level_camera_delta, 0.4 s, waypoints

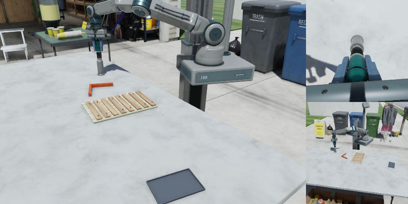R -335 391 1517, 1 100 0, -99 1 17, 30. Base. Camera 556, 0 44 90, 100 0 0

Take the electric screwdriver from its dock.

R499488500500500501470 B500500500
